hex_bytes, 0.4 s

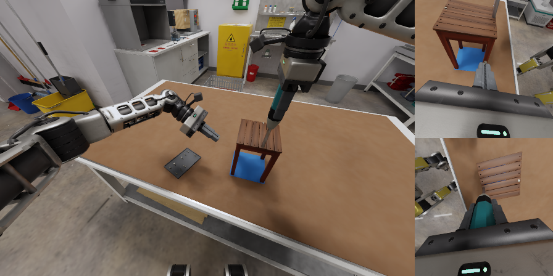R 178 190 299, 1 100 0, 28 0 96, 34. L 30 350 366, 79 53 -30, -38 5 -92, 2. Base. Head 0 44. Camera 529, 0 70 72, 100 0 0

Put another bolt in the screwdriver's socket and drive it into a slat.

800800800800800800FD5A5E7D286F8A8B4374FFFF800800800800800
